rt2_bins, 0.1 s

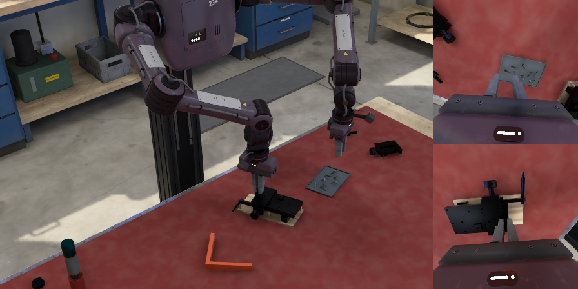R 442 -42 70, 0 0 -100, -91 -42 0, 7. L 490 272 99, 0 0 -100, 42 -91 0, 27. Base. Camera 1617 -1002 1263, -68 47 -56, 59 80 -5

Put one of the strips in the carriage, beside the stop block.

0 128 128 127 128 128 128 254 128 128 128 128 128 128 191 128 128 128
